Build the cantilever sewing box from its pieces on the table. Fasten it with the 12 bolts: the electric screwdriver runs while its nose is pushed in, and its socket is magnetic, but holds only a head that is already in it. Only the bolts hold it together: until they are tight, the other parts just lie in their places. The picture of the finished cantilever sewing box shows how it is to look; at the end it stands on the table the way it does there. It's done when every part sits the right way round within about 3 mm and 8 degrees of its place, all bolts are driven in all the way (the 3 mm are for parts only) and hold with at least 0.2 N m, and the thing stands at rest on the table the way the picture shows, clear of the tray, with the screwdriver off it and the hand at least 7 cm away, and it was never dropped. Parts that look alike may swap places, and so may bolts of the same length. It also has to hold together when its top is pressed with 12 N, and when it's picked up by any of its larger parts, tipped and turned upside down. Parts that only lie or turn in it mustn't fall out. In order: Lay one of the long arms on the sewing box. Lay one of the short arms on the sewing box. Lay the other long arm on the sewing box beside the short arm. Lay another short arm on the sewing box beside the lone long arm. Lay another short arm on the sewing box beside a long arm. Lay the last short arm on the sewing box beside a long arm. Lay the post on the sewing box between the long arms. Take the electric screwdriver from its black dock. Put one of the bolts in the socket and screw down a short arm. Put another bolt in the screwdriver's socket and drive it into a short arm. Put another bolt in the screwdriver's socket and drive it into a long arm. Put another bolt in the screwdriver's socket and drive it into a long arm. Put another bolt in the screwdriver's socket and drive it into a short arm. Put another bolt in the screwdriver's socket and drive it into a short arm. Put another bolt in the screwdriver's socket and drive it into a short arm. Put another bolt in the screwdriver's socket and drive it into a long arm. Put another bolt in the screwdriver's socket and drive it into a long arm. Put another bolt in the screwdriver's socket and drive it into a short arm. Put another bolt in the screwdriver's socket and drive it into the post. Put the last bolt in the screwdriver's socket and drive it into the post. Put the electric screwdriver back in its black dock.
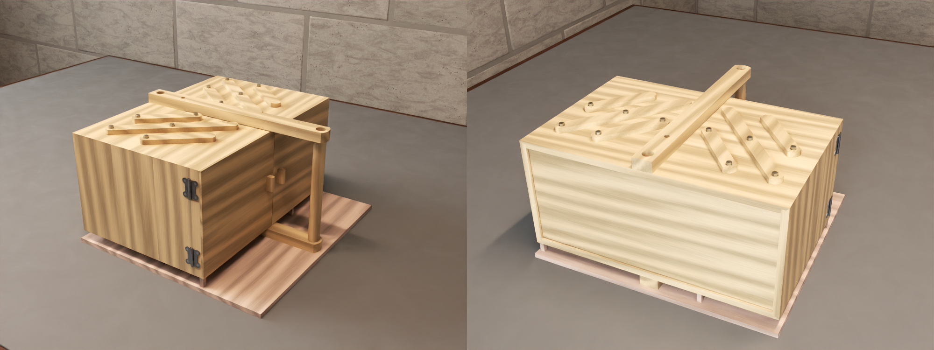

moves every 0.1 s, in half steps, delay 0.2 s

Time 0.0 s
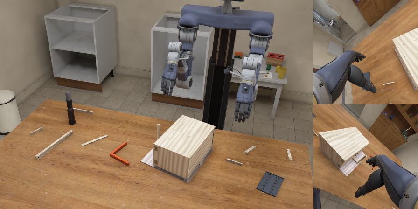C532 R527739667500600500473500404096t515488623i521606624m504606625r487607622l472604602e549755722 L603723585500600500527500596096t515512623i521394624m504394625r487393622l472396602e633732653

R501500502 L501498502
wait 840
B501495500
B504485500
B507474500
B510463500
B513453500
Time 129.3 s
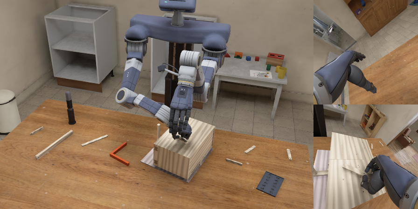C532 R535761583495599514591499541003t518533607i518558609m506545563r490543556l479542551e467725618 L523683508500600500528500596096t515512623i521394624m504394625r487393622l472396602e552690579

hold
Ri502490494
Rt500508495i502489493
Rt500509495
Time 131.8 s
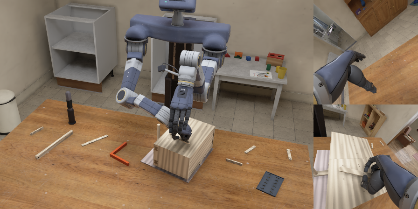C532 R535763583494599516592500539002t518533607i524556609m506545563r490543556l479542551e467725618 L523683508500600500528500596096t515512623i521394624m504394625r487393622l472396602e552690579

R498516501504506502500t500499503i498507504m500499511r500497510l501498509
R499494503497498499500i498507503
hold
Rt500499501i499502501l500500502
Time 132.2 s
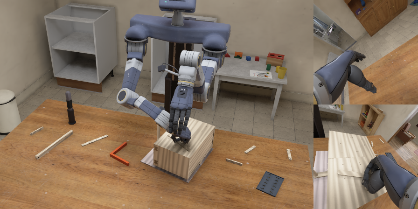C532 R535767582493598519594500535000t517539605i520553606m507543569r490541561l479540556e468725618 L523683508500600500528500596096t515512623i521394624m504394625r487393622l472396602e552690579

hold
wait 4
Rt500499500
Rt500491501i499509499
Rt500491500
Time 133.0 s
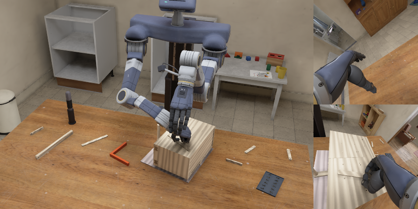C532 R535765582493598518593500537000t517537606i518557608m507544574r490540566l479540560e468725618 L523683508500600500528500596096t515512623i521394624m504394625r487393622l472396602e552690579

Ri499507500
hold
Rt500499500
hold
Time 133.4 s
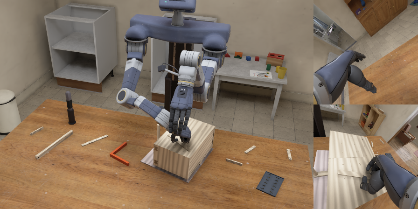C532 R535765582493598518593500537012t517529606i517566608m507544574r490540566l479540560e468725618 L523683508500600500528500596096t515512623i521394624m504394625r487393622l472396602e552690579

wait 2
R499496503
R499492503
R499478503
R499462503
R499454503
R501456502
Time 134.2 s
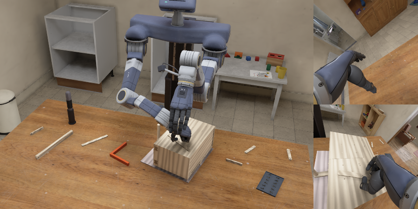C532 R535762582493598517593500537012t517528607i517566608m507544574r490540566l479540560e467724618 L523683508500600500528500596096t515512623i521394624m504394625r487393622l472396602e552690579

R500470504
R500486504
hold
hold
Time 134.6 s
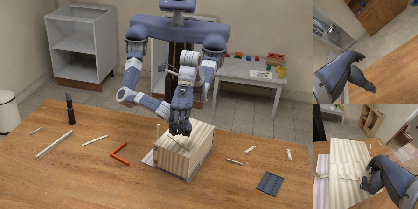C532 R535754583493598517593500537012t517528607i517566608m507544574r490540566l479540560e467722616 L523683508500600500528500596096t515512623i521394624m504394625r487393622l472396602e552690579

hold
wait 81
R499504503500498500500
R498510501503492501500
R498520501505484501500
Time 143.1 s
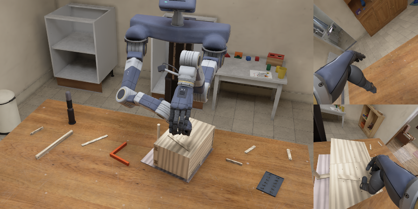C532 R535755583493598518593500537012t517528607i517566608m507544574r490540566l479540560e467722616 L523683508500600500528500596096t515512623i521394624m504394625r487393622l472396602e552690579

R500530500506476503500
R500536500507472505500
R497538499506472503500
R498536501504478502500
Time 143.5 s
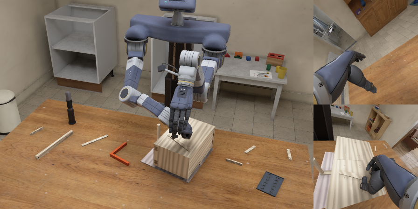C532 R534761582488597521585499552012t517528607i517566608m507544574r490540566l479540560e474719613 L523683508500600500528500596096t515512623i521394624m504394625r487393622l472396602e552690579

R499530503502486503500
R499522503501494502500
R498516501500498500500
R498510504
